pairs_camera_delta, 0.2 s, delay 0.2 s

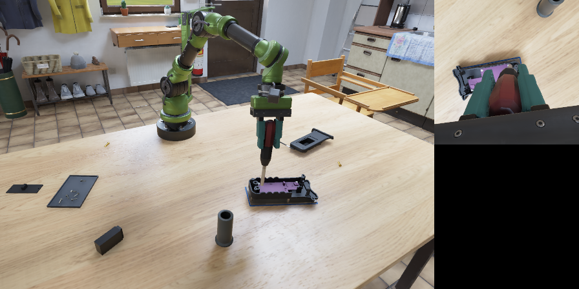R 135 -3 718, 0 96 27, -100 2 -6, 32. Camera 584, 3 -86 -52

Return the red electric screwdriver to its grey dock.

position x=-47 y=+5 z=-44 rotation rx=-2.0 ry=+9.3 rz=+3.7 grip=-32
